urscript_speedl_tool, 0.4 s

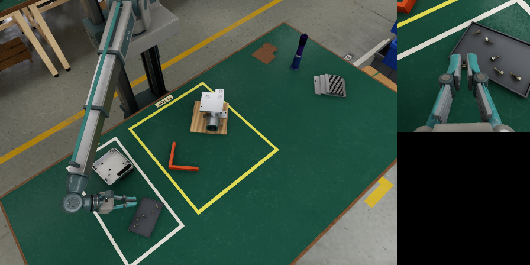R -320 1128 413, 80 55 21, 22 6 -97, 8. Base. Camera 1185, -4 84 55, 100 5 0

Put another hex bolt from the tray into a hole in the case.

speedl(in_tool([-0.020, -0.095, -0.065, -0.26, -0.42, 0.46]), a=5)
rq_move(255)
set_base([0.000, 0.000, 0.000])
